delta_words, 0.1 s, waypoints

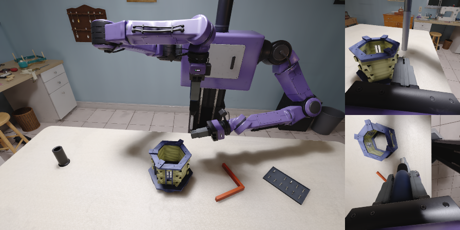R 85 276 555, 0 100 0, 8 0 100, 35. L 98 473 554, -98 19 -10, -8 13 99, 2. Base. Camera 620, 1 56 83, 100 -1 0

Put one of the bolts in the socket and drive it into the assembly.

R up 1 tipaway 0 close 10 L left 8 up 3 away 3 tipaway 7 ccw 2 tipleft 1 open 1 B500500500
